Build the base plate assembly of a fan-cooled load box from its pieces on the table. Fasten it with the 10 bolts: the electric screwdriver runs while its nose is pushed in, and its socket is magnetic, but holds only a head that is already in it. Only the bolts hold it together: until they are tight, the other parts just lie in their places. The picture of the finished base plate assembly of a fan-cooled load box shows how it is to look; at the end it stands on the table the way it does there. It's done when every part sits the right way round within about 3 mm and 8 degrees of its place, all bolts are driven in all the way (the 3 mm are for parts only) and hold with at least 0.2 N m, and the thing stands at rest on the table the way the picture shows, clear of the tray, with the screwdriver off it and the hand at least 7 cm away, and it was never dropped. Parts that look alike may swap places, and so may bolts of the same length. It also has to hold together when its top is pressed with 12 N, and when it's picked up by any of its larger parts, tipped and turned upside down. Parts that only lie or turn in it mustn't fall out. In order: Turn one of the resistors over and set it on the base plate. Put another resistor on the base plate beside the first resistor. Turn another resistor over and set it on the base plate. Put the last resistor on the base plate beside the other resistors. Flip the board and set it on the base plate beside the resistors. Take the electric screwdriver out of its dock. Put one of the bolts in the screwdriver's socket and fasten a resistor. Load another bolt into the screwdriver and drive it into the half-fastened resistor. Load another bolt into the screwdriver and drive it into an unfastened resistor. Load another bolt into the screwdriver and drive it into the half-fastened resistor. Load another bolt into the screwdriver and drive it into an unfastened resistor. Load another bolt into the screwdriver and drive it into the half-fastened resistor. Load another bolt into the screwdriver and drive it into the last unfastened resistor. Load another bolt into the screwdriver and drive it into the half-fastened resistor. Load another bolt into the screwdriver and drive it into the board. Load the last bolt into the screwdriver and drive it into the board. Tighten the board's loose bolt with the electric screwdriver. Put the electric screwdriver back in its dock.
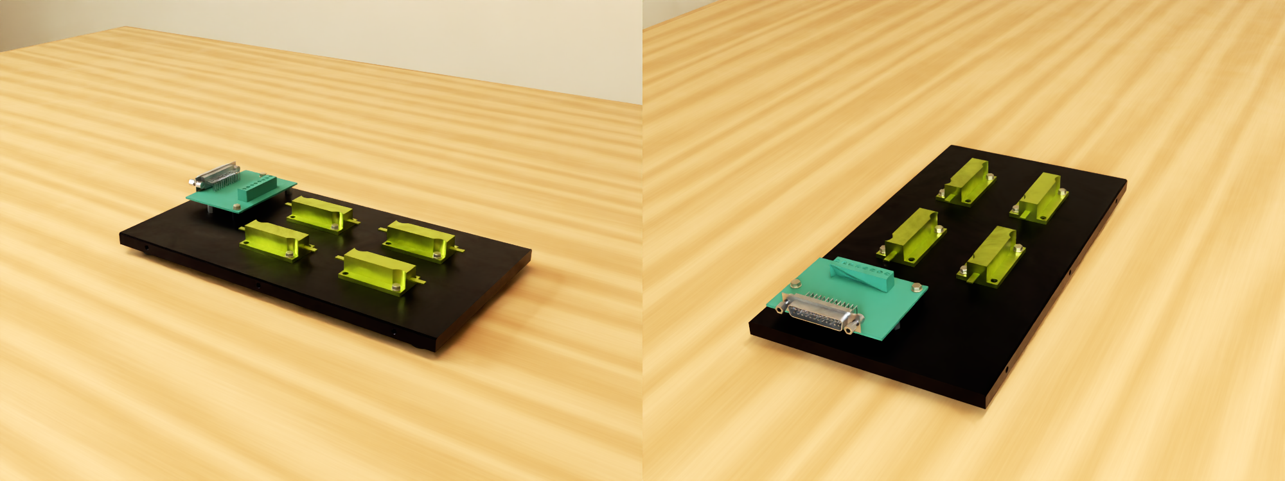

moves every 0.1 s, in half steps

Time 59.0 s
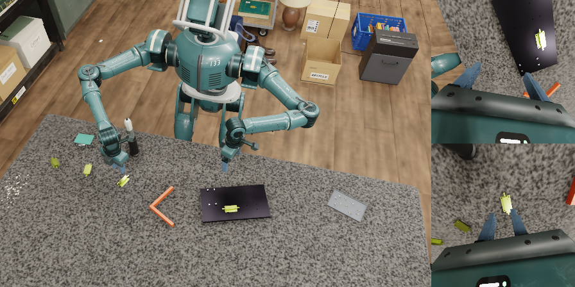C552 R413819464500600500584500446032e384752533 L531800462499600500448500415092e601753486

hold
hold
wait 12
R501508497
R503524493500498500500
R506536491
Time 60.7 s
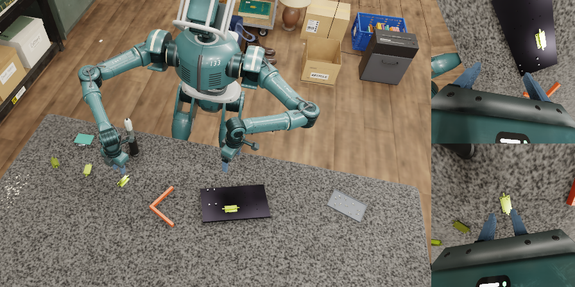C552 R413822464500600501585500447032e385753532 L531800462499600500448500415092e601753487

R506540491
R504532495
hold
hold
hold
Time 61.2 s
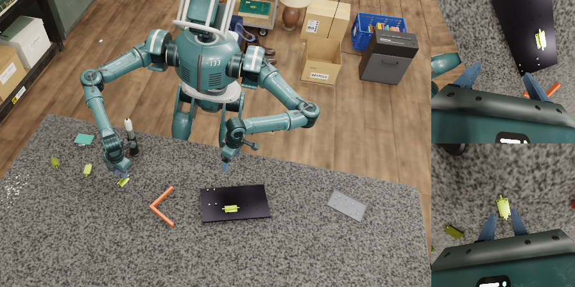C552 R414828462500600501585500447032e386756530 L531800462499600500448500415092e601753487

hold
R500500500500498500500
hold
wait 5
R500508500
R501520497501502502500
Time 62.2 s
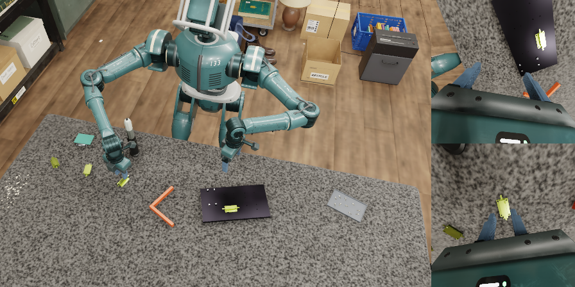C552 R414829462500600501585500448032e386756530 L531800462499600500448500415092e601753487

R499532496
R498542497
R497538499
R499528498
R499514498
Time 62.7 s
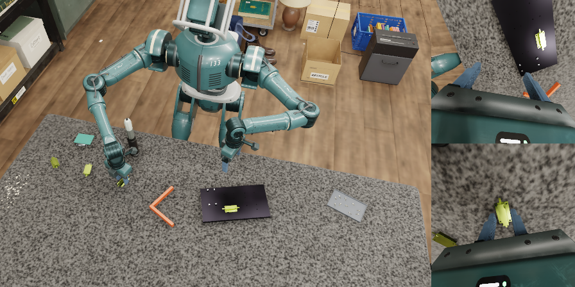C552 R414838462500600501585501447032e388760528 L531800462499600500448500415092e601753487

hold
hold
R500500500498502501468
hold
R500500500500500500500
